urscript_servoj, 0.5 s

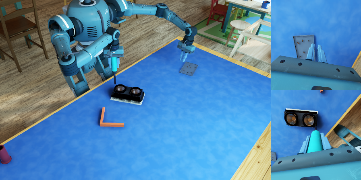R joints 85 30 -79 126 -89 100 -41, 318 -71 201, 0 0 -100, -69 -73 0, 34. L joints 70 64 -76 78 92 -85 102, 480 415 90, -5 -16 -99, -100 0 5, 11. Torso joints 365. Base. Camera 1231 -883 1056, -51 56 -65, 73 68 2
servoj([1.4763, 0.5206, -1.3719, 2.2004, -1.5510, 1.7453, -0.7126]) # right
rq_move(177) # right
servoj([1.2134, 1.1118, -1.3268, 1.3588, 1.6081, -1.4759, 1.7871]) # left
rq_move(230) # left
set_torso([0.365])
set_base([0.000, 0.000, 0.0000])

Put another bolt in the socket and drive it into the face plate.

servoj([1.4750, 0.5206, -1.3727, 2.2007, -1.5524, 1.7449, -0.7125]) # right
rq_move(255) # right
servoj([1.1897, 1.0773, -1.3760, 1.1047, 1.4868, -1.3648, 1.6466]) # left
set_torso([0.366])
